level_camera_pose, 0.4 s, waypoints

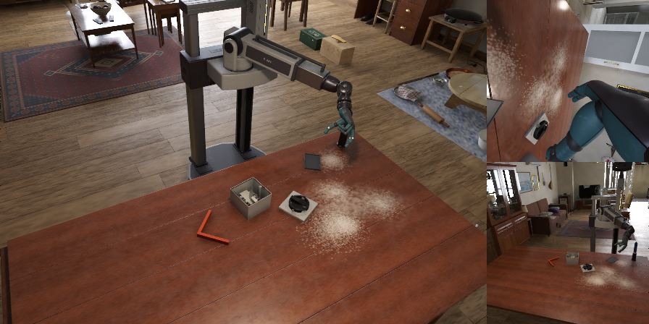R 456 965 1279, -62 59 -52, 72 17 -67, 93, tips 15 -10 122, 24 104 119, 6 105 123, -9 31 78, -19 32 71. Base. Camera 1919, 2 66 75, 100 -3 0
R614741570438559448572517433093t500500500i500500500m500500500r500500500l500500500 B500500500

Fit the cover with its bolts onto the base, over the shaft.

R591756538465588468578509438093t500499501i499500500m500500499l501500500
